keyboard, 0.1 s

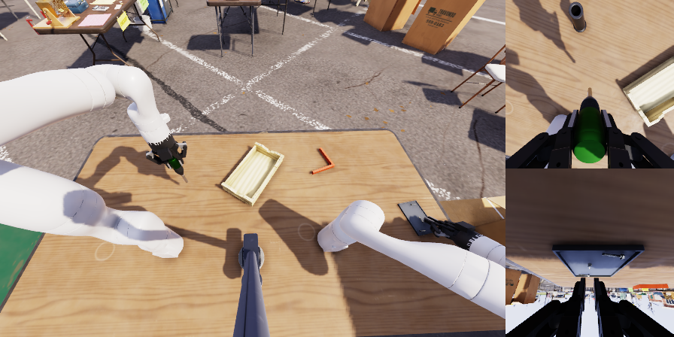R 763 765 224, -14 64 75, -98 0 -18, 12. L -289 546 381, 0 100 0, 93 1 37, 32. Camera 1573, 0 84 54, 100 0 0

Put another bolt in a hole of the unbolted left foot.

R> f1 L> x32
